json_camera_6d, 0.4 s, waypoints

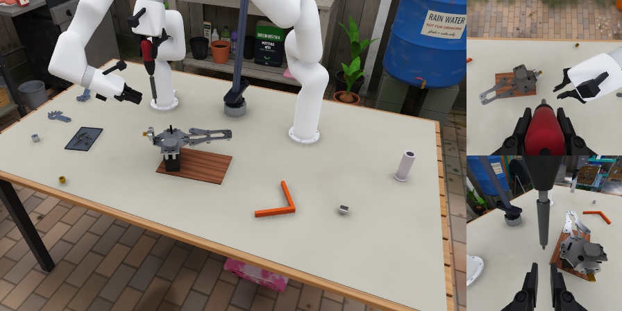R -354 -211 1283, 84 33 43, 14 63 -76, 18. L -283 -349 1186, -14 94 32, -94 -23 27, 36. Camera 881, 0 -77 -64
{"right": {"position": [-0.354, -0.211, 1.283], "rotation": [0.524, -0.702, -0.482, 0.144, 0.631, -0.762], "gripper": 0.018}, "left": {"position": [-0.283, -0.349, 1.186], "rotation": [-0.324, 0.260, -0.910, -0.935, -0.234, 0.267], "gripper": 0.036}}

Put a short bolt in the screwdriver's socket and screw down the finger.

{"right": {"position": [-0.395, -0.172, 1.272], "rotation": [0.655, -0.636, -0.407, 0.143, 0.634, -0.760], "gripper": 0.037}, "left": {"position": [-0.233, -0.328, 1.175], "rotation": [-0.324, 0.260, -0.910, -0.935, -0.234, 0.266], "gripper": 0.000}}
